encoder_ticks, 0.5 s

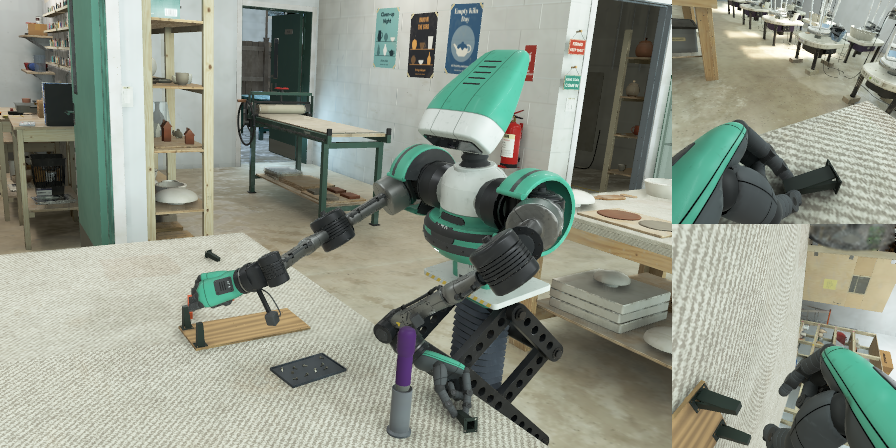R joints 70 6 -64 55 -8 -89 21, 682 -165 122, 3 -82 -57, 100 4 -1, 19, tips 15 23 125, 15 71 126, 6 43 74, -10 40 66, -21 39 60. L joints 95 36 -131 110 91 -103 -101, 295 302 14, 17 69 -71, 97 -24 0, 2, tips 16 -33 124, 16 -57 126, 7 -44 64, -10 -41 57, -22 -41 52. Torso joints 229. Base. Camera 1094 1150 686, -48 -84 -25, -87 49 5
2846,2113,1319,2679,1959,1036,2283,19,15,23,125,15,71,126,6,43,74,-10,40,66,-21,39,60,3134,2461,555,3301,3083,874,895,2,16,-33,124,16,-57,126,7,-44,64,-10,-41,57,-22,-41,52,229,0,0,2048

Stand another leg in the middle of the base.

2846,2113,1319,2679,1958,1035,2283,19,15,23,125,15,71,126,6,43,74,-10,40,66,-21,39,59,3149,2472,559,3318,3089,862,895,0,17,-45,121,18,-45,122,7,-45,63,-10,-43,56,-22,-42,51,229,0,0,2048
